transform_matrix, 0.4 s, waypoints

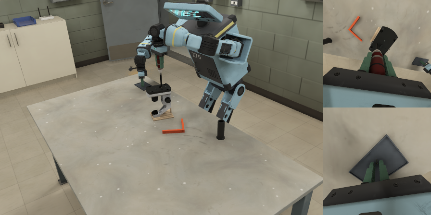R 364 -426 15, 0 0 -100, -49 -87 0, 13. L 501 88 360, 0 0 -100, 1 -100 0, 31. Base. Camera 1371 1522 983, -45 -75 -48, -84 54 -6
right matrix: 0.874 -0.486 0.000 0.364 -0.486 -0.874 0.003 -0.426 -0.001 -0.002 -1.000 0.015; gripper: 0.013
left matrix: 1.000 0.007 0.000 0.501 0.007 -1.000 -0.003 0.088 0.000 0.003 -1.000 0.360; gripper: 0.031
base: 0.000 0.000 0.000

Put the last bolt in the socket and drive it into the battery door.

right matrix: 0.870 -0.493 0.001 0.371 -0.493 -0.870 0.004 -0.428 -0.001 -0.004 -1.000 0.027
left matrix: 1.000 0.007 0.000 0.501 0.007 -1.000 -0.003 0.088 0.000 0.003 -1.000 0.361; gripper: 0.021
